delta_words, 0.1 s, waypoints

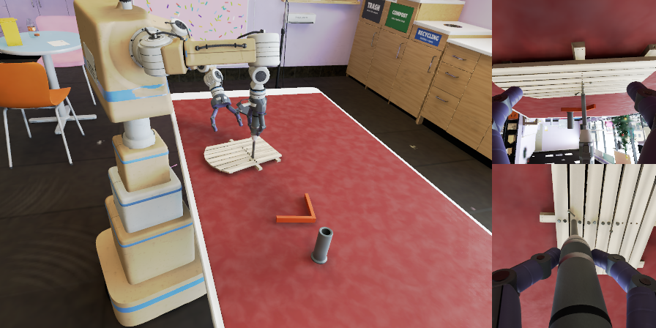R 74 607 1148, 2 100 4, -51 -2 86, 25, tips 0 -19 145, 0 23 146. L -39 684 1324, 34 70 -62, 88 -1 47, 109, tips 0 63 146, 0 -62 147. Base. Camera 758, 3 56 83, 100 -6 0

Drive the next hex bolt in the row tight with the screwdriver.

R left 1 down 6 tipleft 1 close 14t500525488i500461480 L right 1 close 1t500500500i500500500 B500501500
